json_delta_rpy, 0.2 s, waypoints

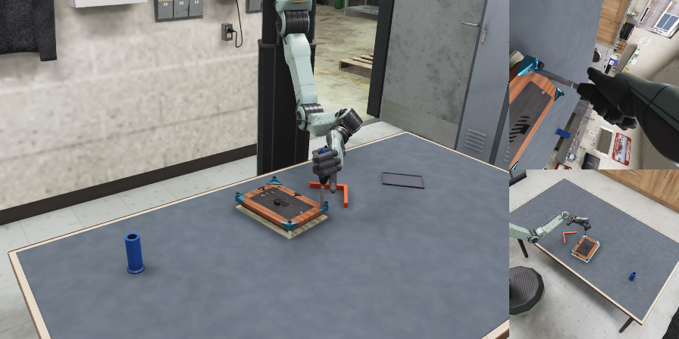R 822 -37 175, 27 -90 -34, 96 29 0, 0, tips 79 116 94, 28 41 94, 7 36 76, -15 37 69. Base. Camera 2132 -265 836, -90 5 -44, 5 100 1

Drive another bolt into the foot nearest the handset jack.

{"arm": {"position": {"x": -0.1, "y": -0.1, "z": -3.7}, "rotation": {"roll": -0.4, "pitch": -0.1, "yaw": -0.2}, "thumb": {"thumb_x": -0.2, "thumb_y": -1.0, "thumb_z": 1.7}, "index": {"index_x": 0.8, "index_y": 2.2, "index_z": -9.8}, "middle": {"middle_x": 0.0, "middle_y": 4.2, "middle_z": -6.4}, "ring": {"ring_x": -0.4, "ring_y": 3.6, "ring_z": -4.9}}, "base": {"forward": -0.2, "left": 0.0, "turn_left": 0.0}}
